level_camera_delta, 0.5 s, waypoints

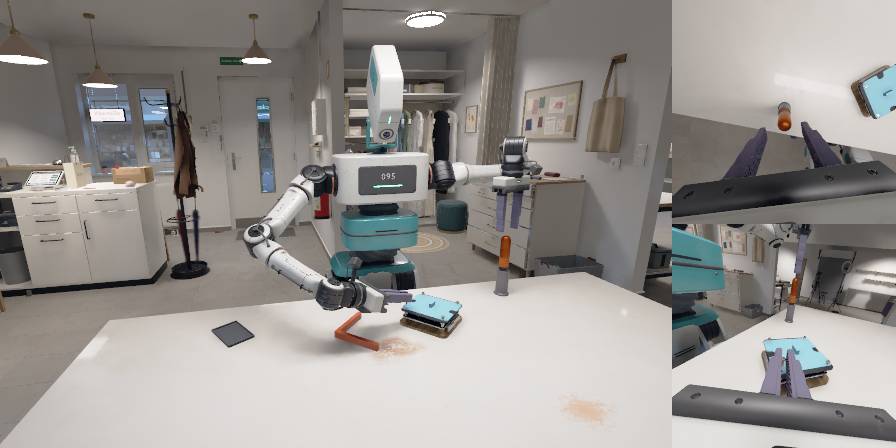R 191 448 944, 83 28 49, 51 0 -86, 8. L 560 296 1138, 0 100 0, -86 0 -50, 64. Base. Camera 535, -1 24 97, 100 2 0

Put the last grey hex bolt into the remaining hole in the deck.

R501509501500500500492 L500500500500500500500 B500500500
